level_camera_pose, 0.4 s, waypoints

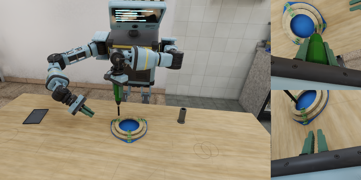R -242 578 767, 80 60 -10, -31 26 -92, 10. L -84 440 771, 0 100 1, -73 -1 69, 34. Base. Camera 656, 1 47 88, 100 -2 0
R440645442580560490469526408010 L479610443500600501427499569034 B500500500

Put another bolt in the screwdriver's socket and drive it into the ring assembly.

R417645448570571491433561458010 L479610443500600501427499568000
